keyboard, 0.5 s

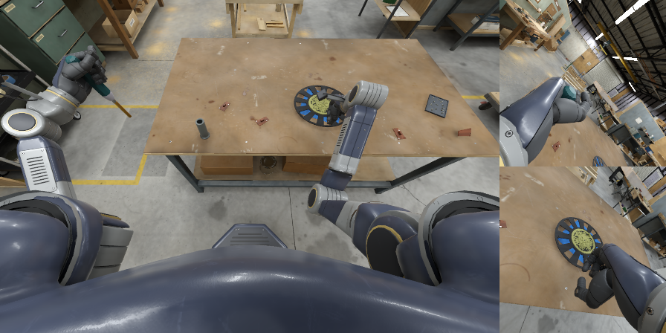R 315 511 465, 0 100 0, 23 0 97, 4, tips 18 34 106, 18 61 108, 6 43 74, -10 40 66, -22 39 60. L -379 270 452, 85 -5 52, 52 10 -85, 0, tips 35 -65 102, 20 -40 66, 5 -39 66, -9 -33 64, -22 -32 61. Base. Head 0 64. Camera 1436, 0 90 44, 100 0 0

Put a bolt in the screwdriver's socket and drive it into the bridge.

L> middle 1 1 -1 ring 0 1 0 B 38 -120 0.2
